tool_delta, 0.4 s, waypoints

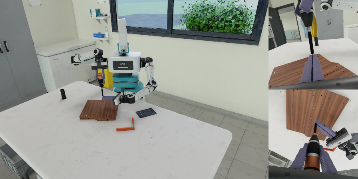R -301 622 1438, 7 84 -54, 99 0 12, 36. L -293 767 1443, -92 11 39, 39 0 92, 2. Base. Camera 875, -2 44 90, 100 4 0

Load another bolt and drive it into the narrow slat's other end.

R506501507500500500464 L503500500500501500498 B500500500
